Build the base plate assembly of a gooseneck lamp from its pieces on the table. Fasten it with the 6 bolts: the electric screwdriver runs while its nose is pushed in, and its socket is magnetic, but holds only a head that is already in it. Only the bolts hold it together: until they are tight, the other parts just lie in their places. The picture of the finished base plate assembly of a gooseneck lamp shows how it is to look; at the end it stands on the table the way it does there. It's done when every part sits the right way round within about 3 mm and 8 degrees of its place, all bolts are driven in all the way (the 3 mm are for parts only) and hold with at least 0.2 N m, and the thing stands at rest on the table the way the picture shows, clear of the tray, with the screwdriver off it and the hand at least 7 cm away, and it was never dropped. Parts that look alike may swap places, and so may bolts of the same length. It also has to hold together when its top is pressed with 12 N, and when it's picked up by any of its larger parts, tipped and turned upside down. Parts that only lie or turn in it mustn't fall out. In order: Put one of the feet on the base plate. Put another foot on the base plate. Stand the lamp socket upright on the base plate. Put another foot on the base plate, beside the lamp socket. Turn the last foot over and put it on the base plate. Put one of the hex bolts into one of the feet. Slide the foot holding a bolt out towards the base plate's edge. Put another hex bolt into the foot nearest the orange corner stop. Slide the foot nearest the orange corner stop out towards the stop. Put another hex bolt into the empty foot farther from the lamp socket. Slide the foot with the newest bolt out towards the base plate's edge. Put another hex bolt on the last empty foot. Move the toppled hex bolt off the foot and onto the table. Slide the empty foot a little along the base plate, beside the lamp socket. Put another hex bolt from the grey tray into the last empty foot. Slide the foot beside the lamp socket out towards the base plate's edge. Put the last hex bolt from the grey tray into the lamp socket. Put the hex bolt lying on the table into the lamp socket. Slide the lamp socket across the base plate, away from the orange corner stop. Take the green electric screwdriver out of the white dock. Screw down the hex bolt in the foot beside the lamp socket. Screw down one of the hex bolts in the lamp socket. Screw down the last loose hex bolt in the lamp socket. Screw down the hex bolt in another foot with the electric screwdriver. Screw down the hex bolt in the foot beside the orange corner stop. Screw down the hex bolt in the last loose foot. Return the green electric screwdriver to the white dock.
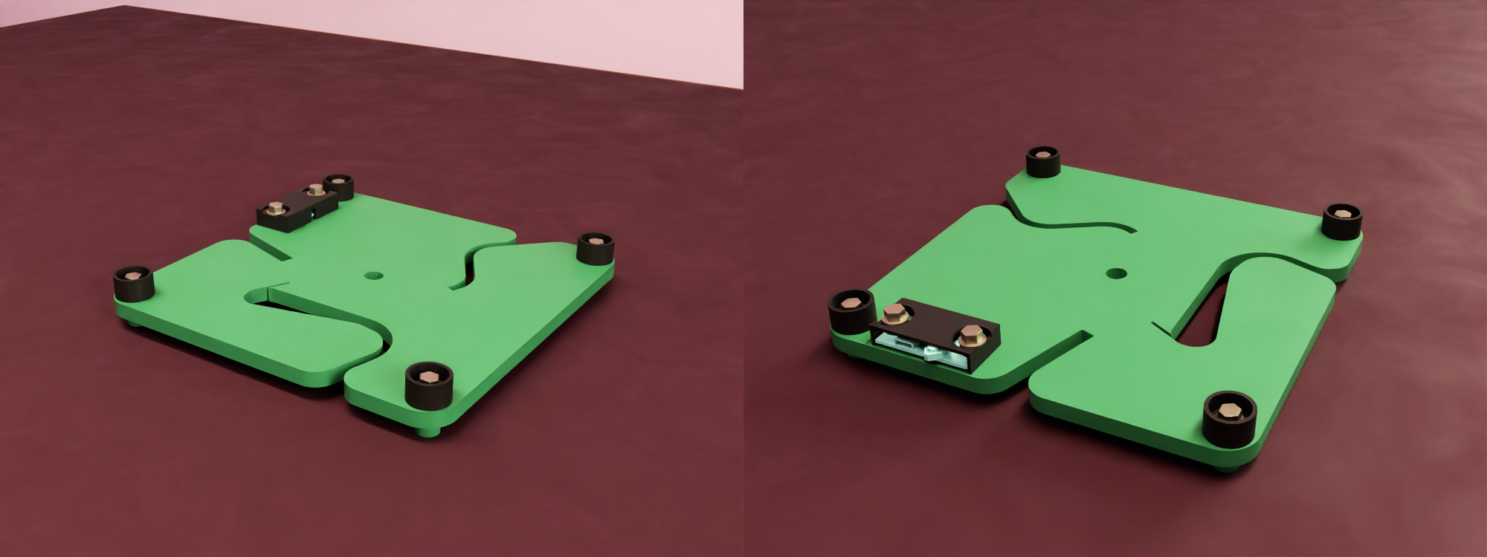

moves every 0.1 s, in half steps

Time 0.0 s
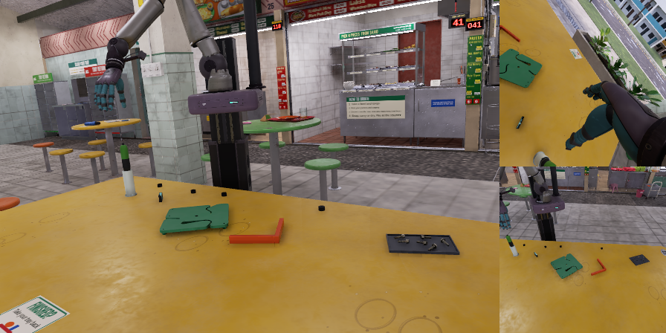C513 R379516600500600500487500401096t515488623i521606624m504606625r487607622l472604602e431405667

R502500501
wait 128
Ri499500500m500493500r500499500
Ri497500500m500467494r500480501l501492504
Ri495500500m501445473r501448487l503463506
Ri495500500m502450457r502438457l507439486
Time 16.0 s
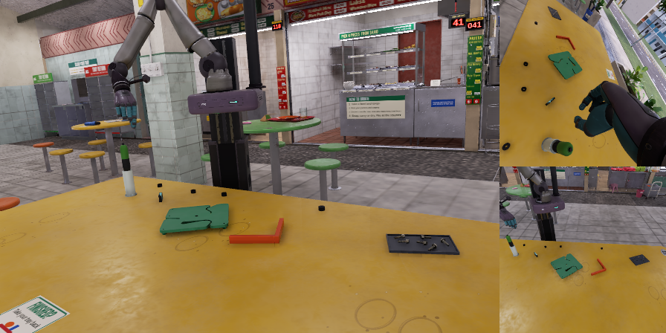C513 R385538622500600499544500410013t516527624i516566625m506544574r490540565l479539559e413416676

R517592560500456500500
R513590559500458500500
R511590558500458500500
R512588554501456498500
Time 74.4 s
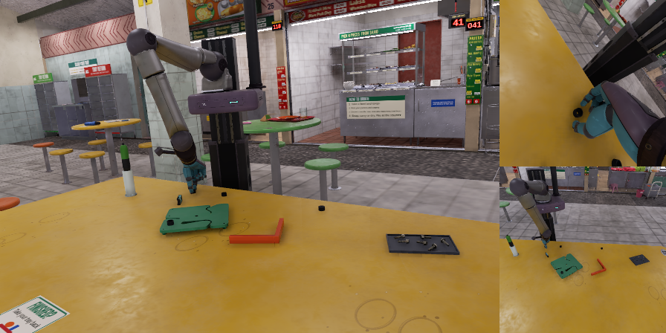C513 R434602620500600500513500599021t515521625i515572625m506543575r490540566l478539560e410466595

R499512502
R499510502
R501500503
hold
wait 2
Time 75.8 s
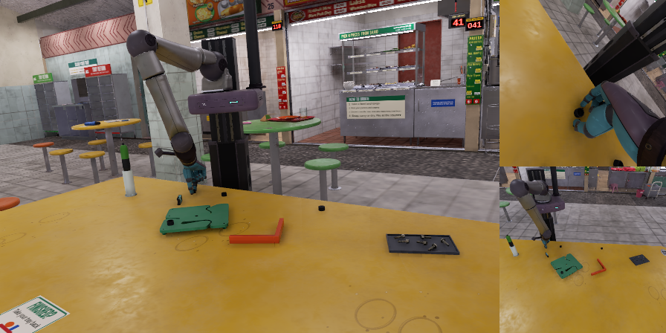C513 R434603621500600500513500599016t515525624i515570625m506543574r490540566l478539560e410467595

Ri500495500
Rt500503500i500495500
Rt500503500i500494500
Rt500504500i501493500
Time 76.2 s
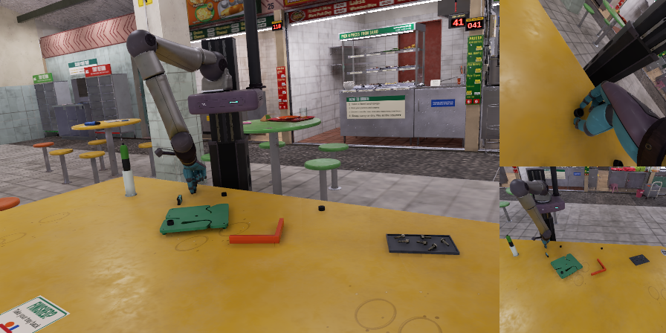C513 R434603621500600500513500599011t515529624i515566626m506543574r490540566l478539560e410467595

Ri501493499
Rt500503500i501492499
R499500502500500500500t500499500i500497499
Rt500504499i500494499m500501498r500500499l500500499
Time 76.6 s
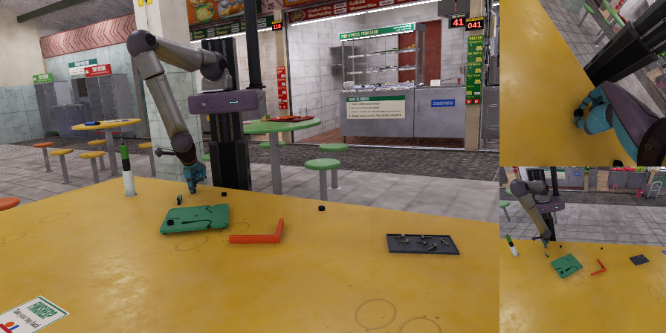C513 R434603620500600500513500599008t515530625i515562626m506543574r490540566l478539559e410467595

Rt501506498i501494498m501500497r500500497l501500497
Rm501500497
Rt500506499i501494499m500500497r500500497l501501497
Rm500500497r500500497
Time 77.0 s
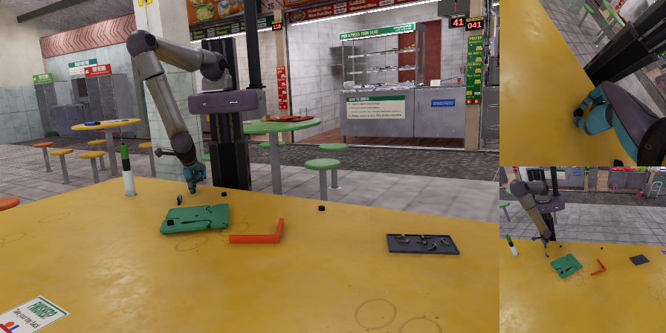C513 R434603621500600500513500599007t515530624i516561626m506544570r490540562l479539556e410467595

Rm500500497l500501498
Rm500500497r500501498
Rl500501499
Rr500501499
Rr500501499
R502496501t501506498
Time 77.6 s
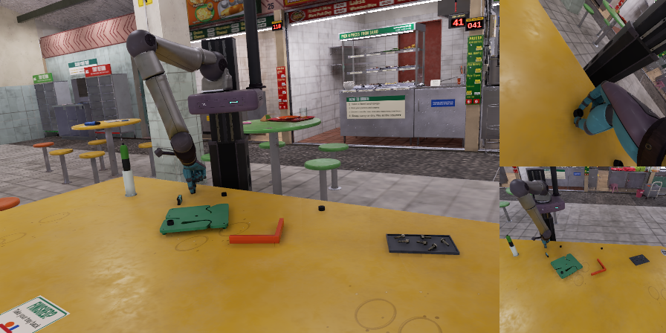C513 R434603621500600500513500599007t515530625i516561626m507544567r490541560l479541554e410467595

R502490501
R501484503
R501480503
R501482503
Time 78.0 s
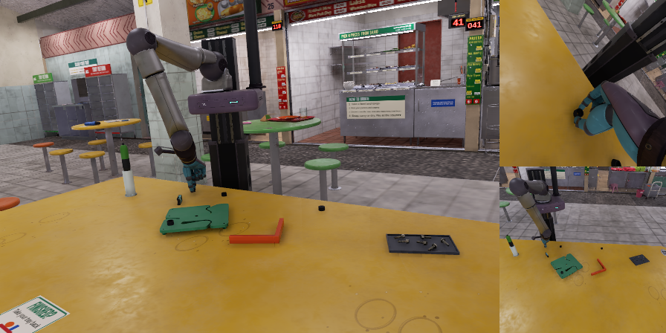C513 R434601621500600500513500599007t515530624i516561626m507544567r490542559l479541554e410465596

R501488503
hold
hold
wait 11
Rt501505499
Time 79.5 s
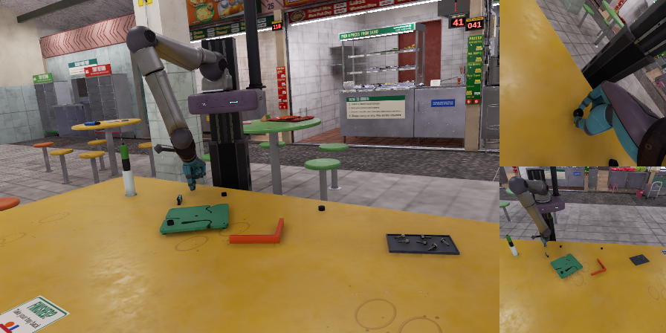C513 R434600621500600500513500599007t515530624i516561626m507544567r490542559l479541554e410464596

hold
hold
Rt501506499
hold
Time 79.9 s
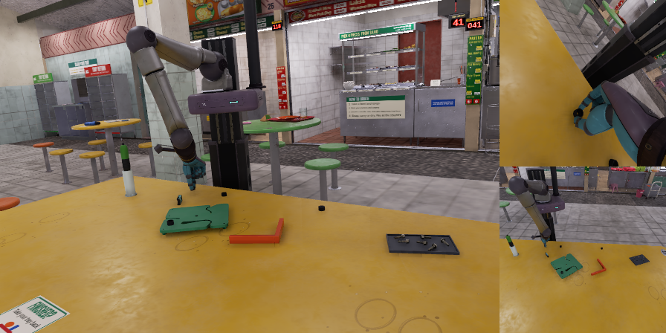C513 R434600621500600500513500599007t516530624i516561626m507544567r490542559l479541554e410464596

hold
hold
hold
R500492500
R502480497
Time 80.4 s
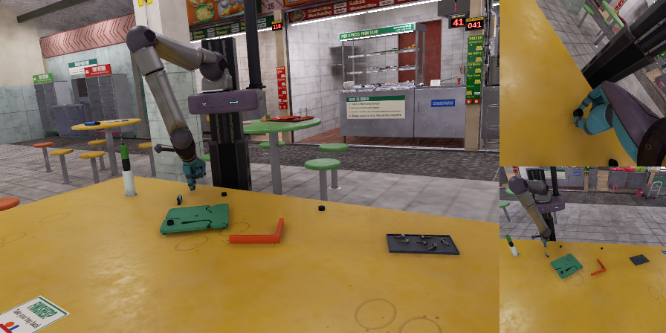C513 R434599621500600500513500599007t516530624i516561626m507544567r490542559l479541554e410464596

R506470485500496500500t500505499i501494498
R512468467500490500500
R519474447500482500500
R525484430500476500500i500495498
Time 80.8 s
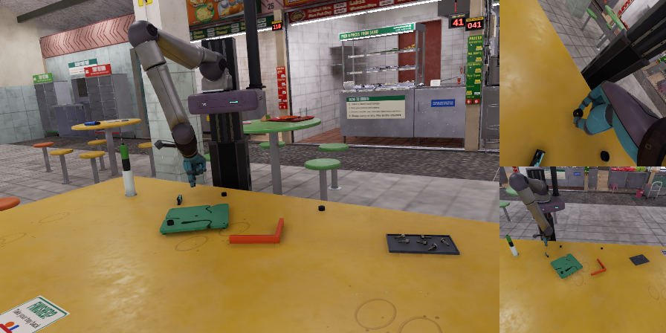C513 R436595615500600500507500600007t516530625i516561626m507544567r490542559l479541554e412460596

R528492413500472500500
R533496397500468500500
R538498390500464500500t500506498
R544496389500462500500
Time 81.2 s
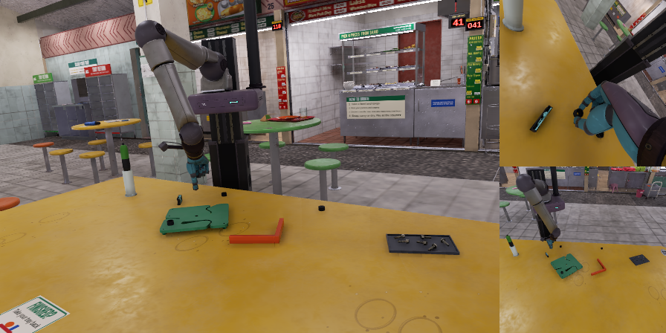C513 R441594599500600500489500599007t516530624i515561625m507544567r490542559l479541554e419461591

R548496390500462500500
R548494390500462500500e569518462
R547496387498464499500
R547498387498464499500
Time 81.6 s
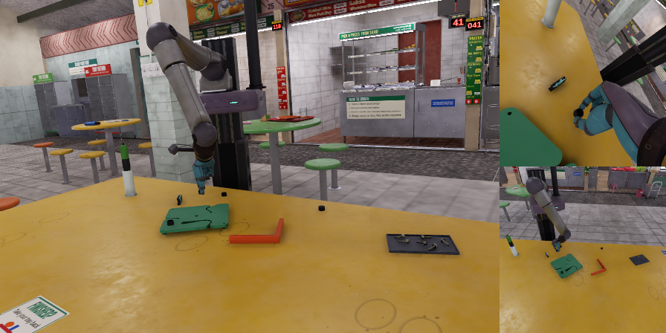C513 R449594580501600501469500595007t515530624i515561625m507544567r490542559l479541554e430464585

R545500388497464501500
R542502388499462502500
R542502388499462502500
R542498388500462500500
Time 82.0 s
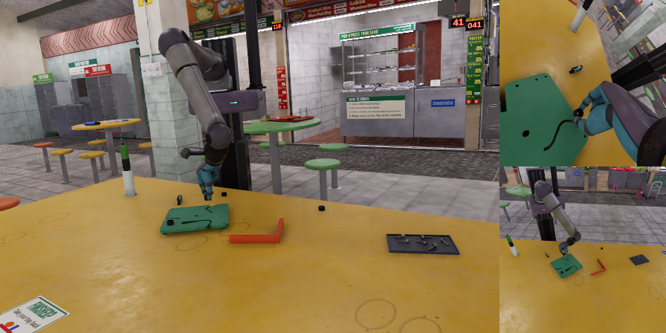C513 R456594562500600501450500586007t515530624i515561625m507544567r490542559l479541554e440470580

R540496387498462499500
R537498388498462499500
R535500391497464501500i501495499
R533502394499466502500
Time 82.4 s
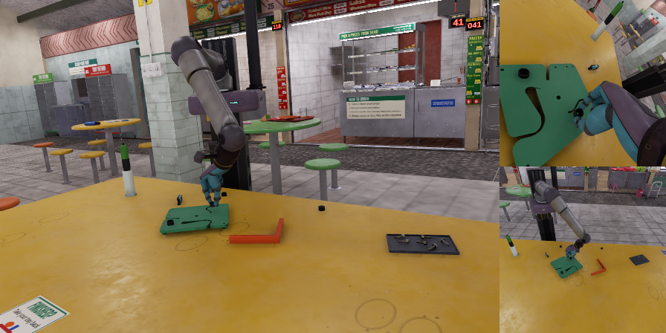C513 R462594544501600500433500574007t515530624i516561626m507544567r490542559l479541554e450477577

R528500405499468502500t500506499
R525500420500472500500
R520502439498478499500
R512510457498484499500
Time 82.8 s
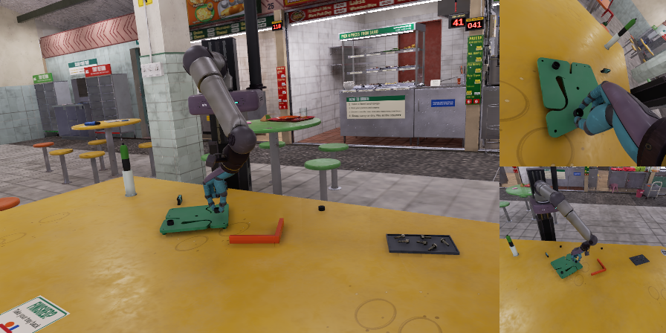C513 R466594531500600501423500564007t515531624i516561626m507544567r490542559l479541554e458485575

R505512475
R502510489
hold
hold
hold
